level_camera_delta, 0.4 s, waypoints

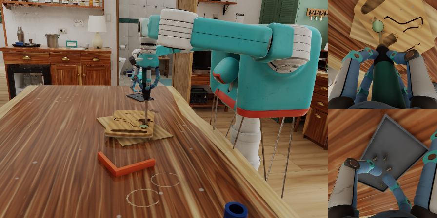R -130 370 1477, 2 100 -3, 88 0 47, 7, tips 0 -10 111, 94 0 110, 0 10 111, -95 0 110. L -55 218 974, -1 100 5, -98 0 -19, 21, tips 0 18 122, 17 0 122, 0 -16 122, -18 0 123. Base. Camera 1166, 1 30 95, 100 -5 0

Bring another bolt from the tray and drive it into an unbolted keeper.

R493515507500496500499t500500500i503500497m500500500r498500498 L500499500500500500485t500474483i466500475m501535472r539500463 B500500500
